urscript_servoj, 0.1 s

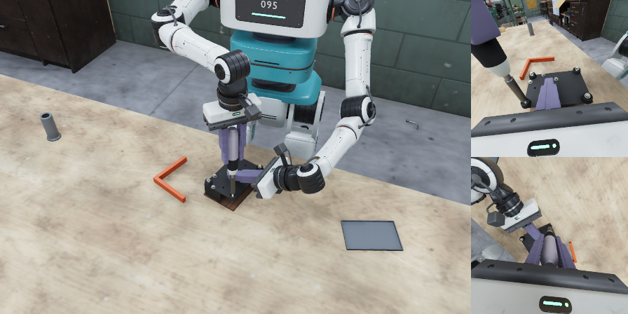R joints 92 -1 -83 54 -93 97 16, 549 13 209, 1 -1 -100, 62 -78 1, 30. L joints 40 14 -33 59 -86 87 -89, 483 -8 67, -24 -86 -45, -96 27 -1, 0. Torso joints 358. Base. Camera 1271 244 918, -70 -22 -68, -29 96 -1
servoj([1.6015, -0.0147, -1.4538, 0.9400, -1.6233, 1.6861, 0.2786]) # right
rq_move(196) # right
servoj([0.7045, 0.2367, -0.5773, 1.0220, -1.5092, 1.5159, -1.5613]) # left
rq_move(255) # left
set_torso([0.358])
set_base([0.000, 0.000, 0.0000])

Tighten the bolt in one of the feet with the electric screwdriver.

servoj([1.6014, -0.0086, -1.4525, 0.9446, -1.6211, 1.6891, 0.2783]) # right
rq_move(254) # right
servoj([0.7025, 0.2370, -0.5861, 1.0158, -1.5245, 1.5126, -1.5606]) # left
set_base([0.000, 0.000, 0.0003])
